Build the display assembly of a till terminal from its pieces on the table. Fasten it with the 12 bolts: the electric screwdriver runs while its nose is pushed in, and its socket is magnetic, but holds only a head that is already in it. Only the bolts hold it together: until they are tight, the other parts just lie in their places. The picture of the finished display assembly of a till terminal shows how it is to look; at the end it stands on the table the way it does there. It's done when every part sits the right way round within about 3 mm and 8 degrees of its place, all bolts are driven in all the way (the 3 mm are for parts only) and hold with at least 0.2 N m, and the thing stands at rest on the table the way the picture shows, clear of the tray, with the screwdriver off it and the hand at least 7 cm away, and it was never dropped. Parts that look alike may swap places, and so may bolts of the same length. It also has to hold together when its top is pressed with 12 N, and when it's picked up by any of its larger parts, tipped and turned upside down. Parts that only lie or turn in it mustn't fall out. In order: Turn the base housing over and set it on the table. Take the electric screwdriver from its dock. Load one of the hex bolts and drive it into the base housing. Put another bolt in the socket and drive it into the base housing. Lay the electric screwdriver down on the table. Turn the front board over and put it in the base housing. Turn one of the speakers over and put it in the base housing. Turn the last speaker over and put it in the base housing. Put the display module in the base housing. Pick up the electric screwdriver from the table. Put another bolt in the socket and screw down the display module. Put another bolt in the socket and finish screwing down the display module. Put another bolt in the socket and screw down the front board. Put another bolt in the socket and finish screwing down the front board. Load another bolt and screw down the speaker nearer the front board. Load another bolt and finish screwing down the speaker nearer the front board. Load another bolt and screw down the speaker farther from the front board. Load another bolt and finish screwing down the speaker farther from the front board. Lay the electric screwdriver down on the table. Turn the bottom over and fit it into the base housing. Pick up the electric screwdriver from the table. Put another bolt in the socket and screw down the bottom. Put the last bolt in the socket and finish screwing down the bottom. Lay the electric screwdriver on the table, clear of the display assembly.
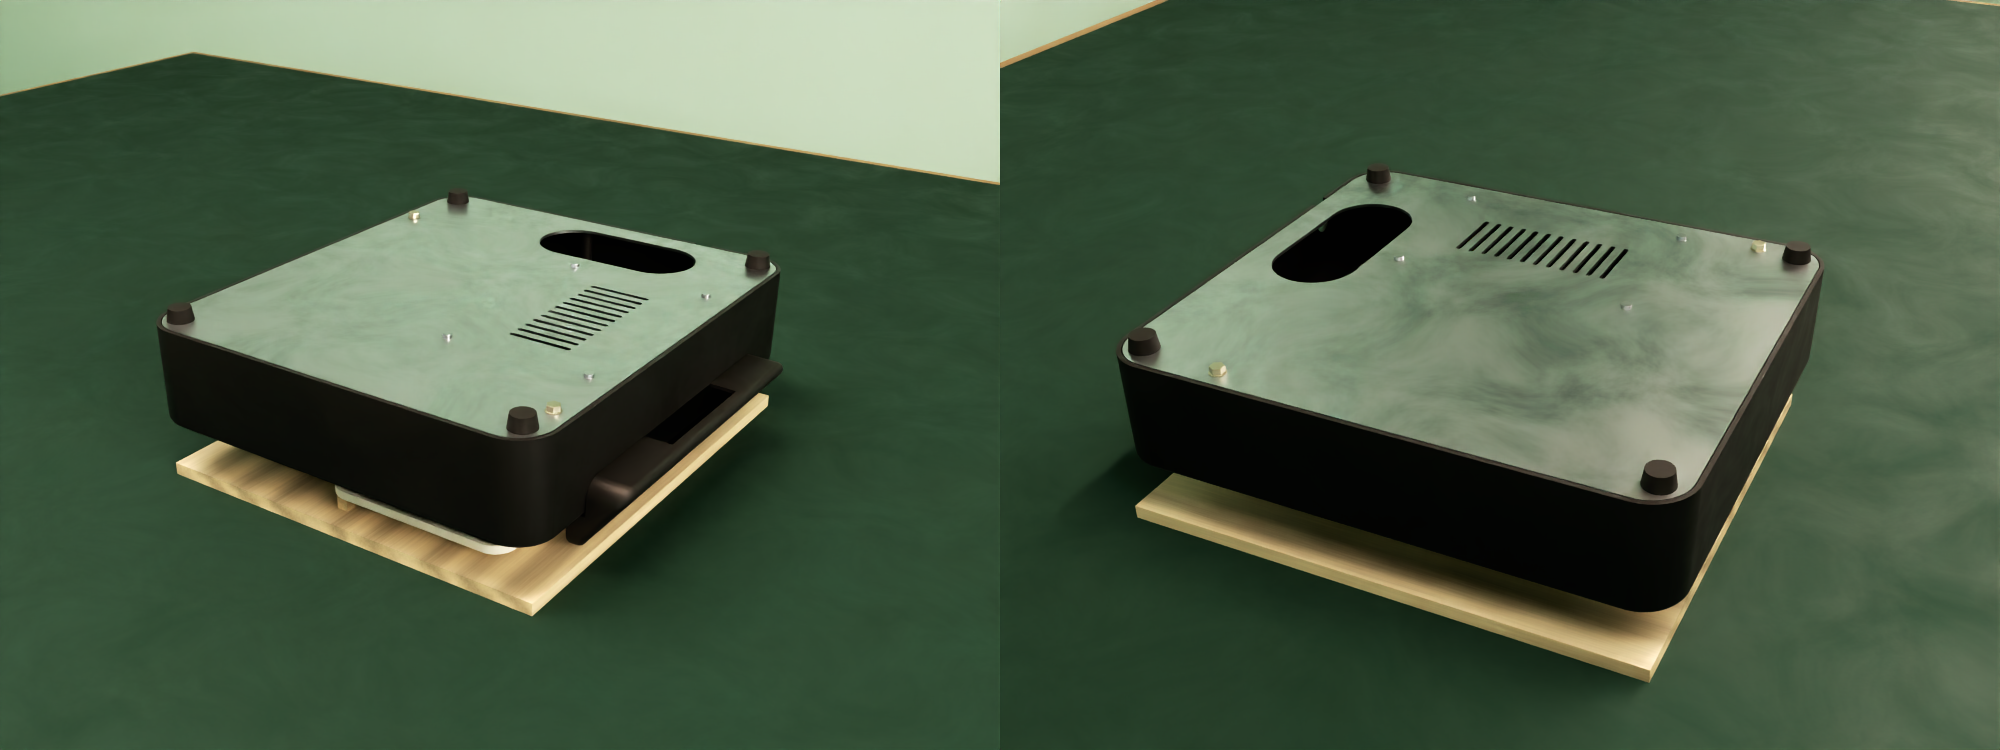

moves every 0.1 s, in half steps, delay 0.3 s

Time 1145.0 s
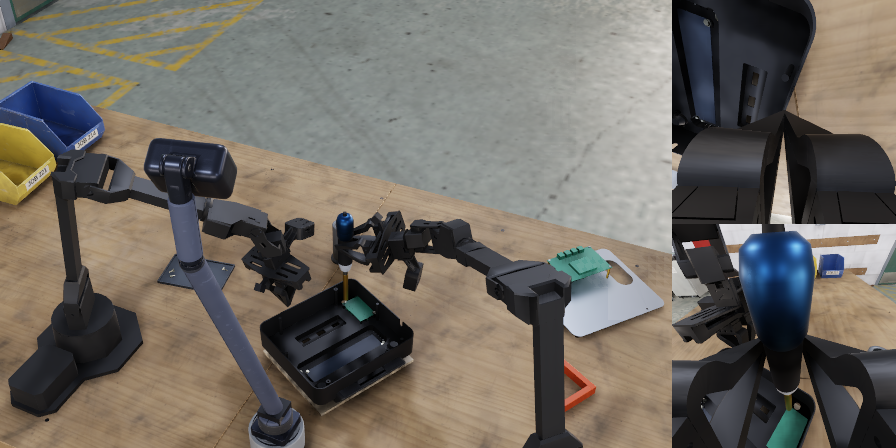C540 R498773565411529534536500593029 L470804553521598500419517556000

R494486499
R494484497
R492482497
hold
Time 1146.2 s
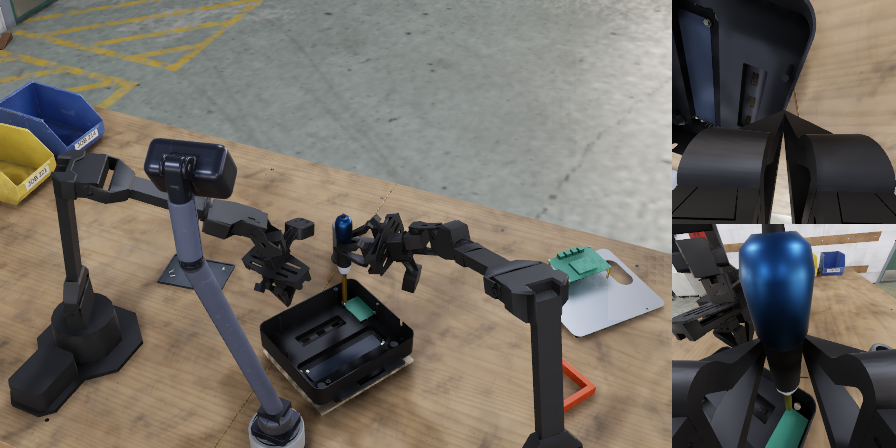C540 R497775566411530534536501593029 L470804553521598500419517556000

hold
hold
hold
hold
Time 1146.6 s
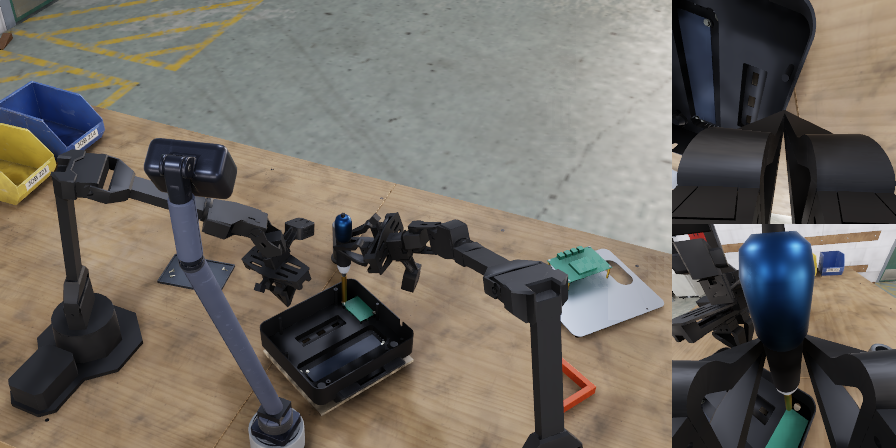C540 R497774566411530534536502593029 L470804553521598500419517556000

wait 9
R496466500
hold
R496468498
hold
hold
R498466496
hold
hold
R502470500
R506476505
R508480505
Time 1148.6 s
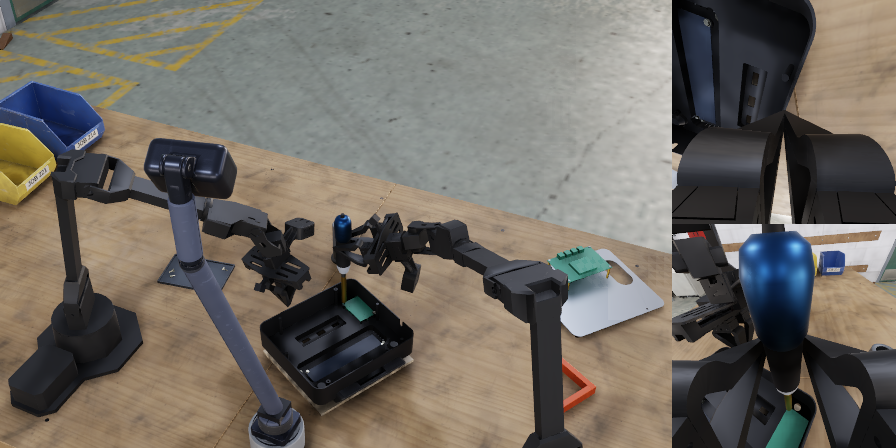C540 R497775566411530534536501593029 L470804553521598500419517556000

hold
R498474502
R490464499
R488460499
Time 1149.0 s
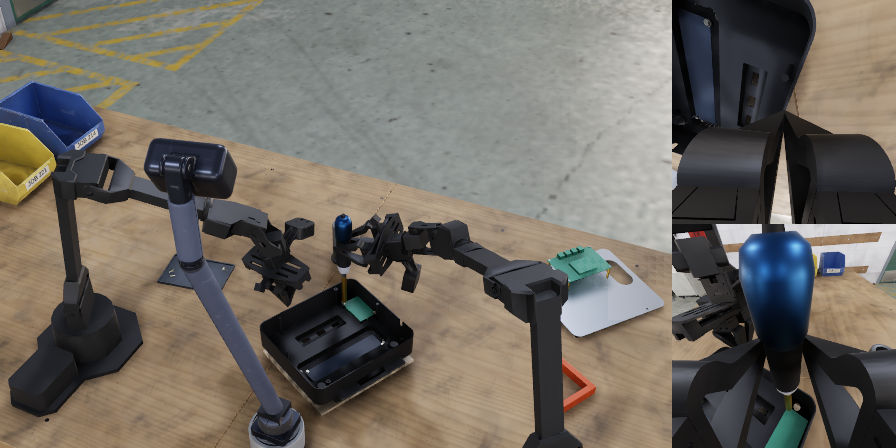C540 R497775566411529534536501593029 L470804553521598500419517556000

hold
R497464506
R505472511
R507474511
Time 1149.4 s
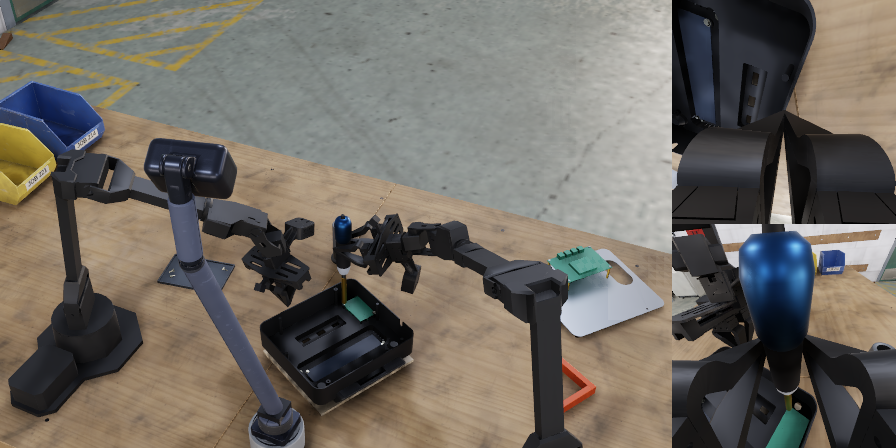C540 R497775566411530534536501593029 L470804553521598500419517556000

hold
R503470508
R499464506
R498464504
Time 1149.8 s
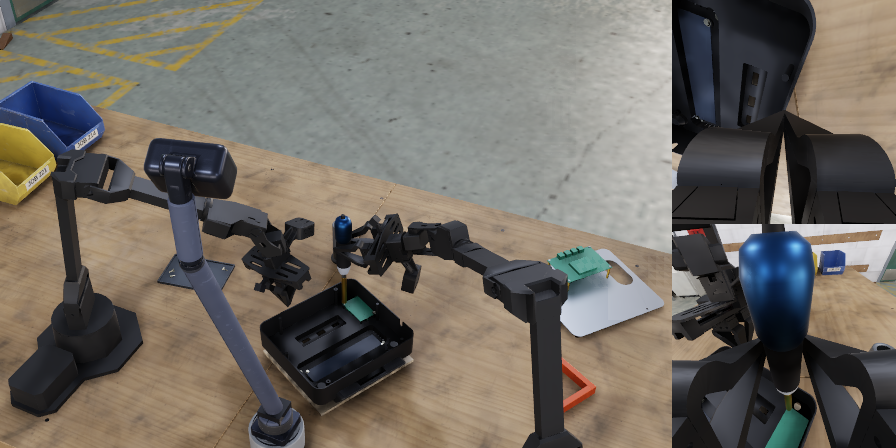C540 R497775566411530534536502593029 L470804553521598500419517556000

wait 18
R500464502
R502466500 L506484501
R502468498 L508482501
R504472498
R504476498
R504480496
R503482494
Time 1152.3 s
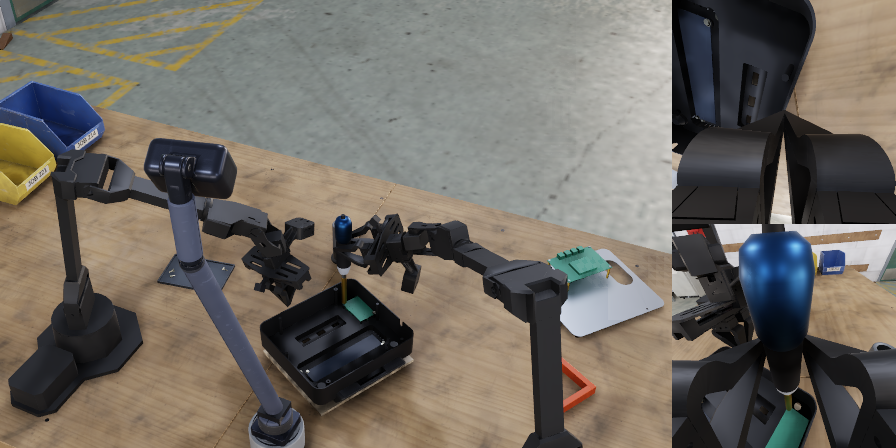C540 R497775566411530534536502593029 L470804553521598500419517556000

R503486494
R503486494
R503488494
hold
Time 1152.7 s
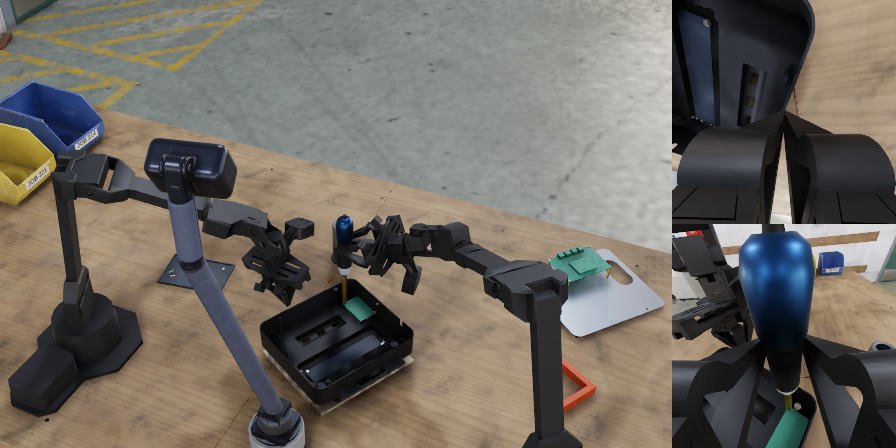C540 R498776566411529535537502593029 L470804553520598500419517556000

R500488496
R500490496
R500492496 L508484501
R500494496
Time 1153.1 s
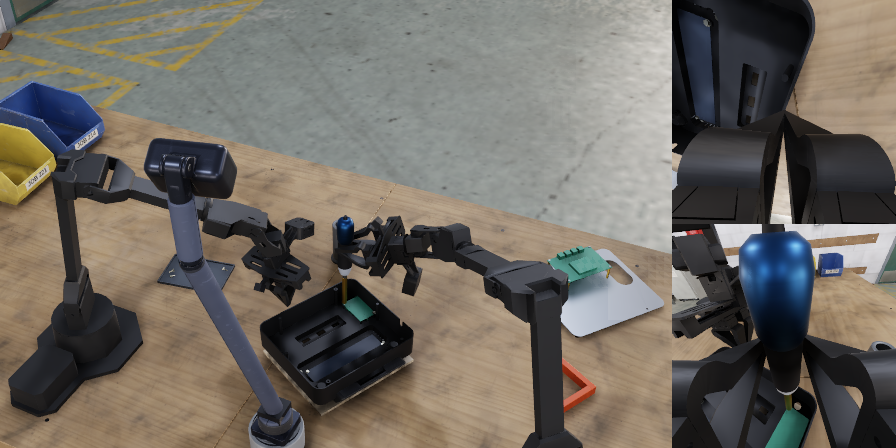C540 R498776566410528535537502593029 L470804553520598500419517556000

hold
R501494494
R500496496
R500498496
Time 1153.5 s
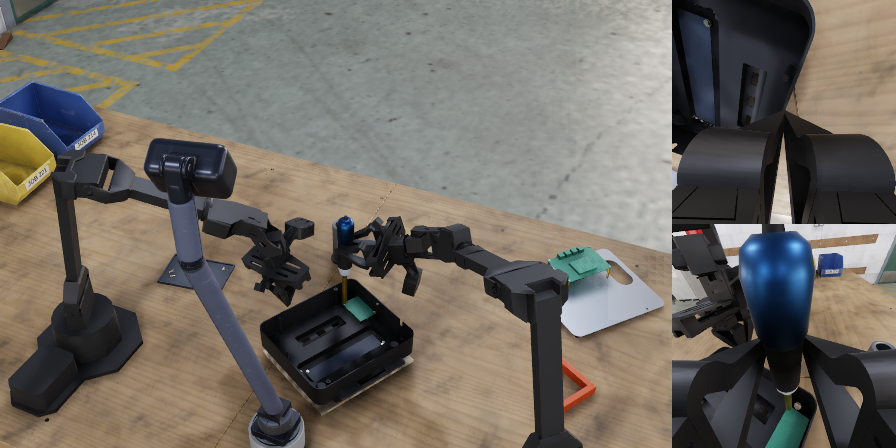C540 R498776566410528535537502593029 L470804553520598500419517556000

R502498496
R502500496
R502500496
R502502496
